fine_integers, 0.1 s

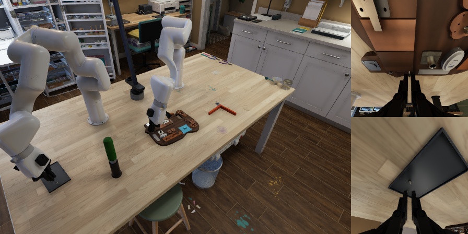R 351 -684 55, 20 21 -96, -70 72 1, 8. L 382 -151 49, -4 -39 -92, 99 -11 0, 6. Camera 1099 -630 826, -57 53 -63, 66 75 2
35061,-68400,5528,-10808,26550,1668,800,38233,-15100,4895,21148,18993,-4286,606

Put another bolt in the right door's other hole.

35058,-68405,5531,-10806,26550,1669,900,38221,-15247,4610,21363,19189,-3957,0
